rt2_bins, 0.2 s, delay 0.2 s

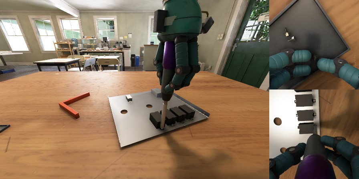R 410 -80 155, 1 -1 -100, -94 -35 -1, 20, tips 0 -19 145, 12 18 146, -12 18 147. L 348 442 4, -4 -5 -100, -62 -78 6, 8, tips 0 13 129, 12 -12 131, -12 -12 131. Base. Head 0 24. Camera 194 0 232, 91 0 -41, 0 -100 0

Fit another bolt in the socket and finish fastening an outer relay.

0 128 128 128 128 128 128 246 128 128 128 128 128 128 128 128 128 128 128 128 128 128 128 255 128 123 127 128 132 128 128 132 128 128 128 128 128 128
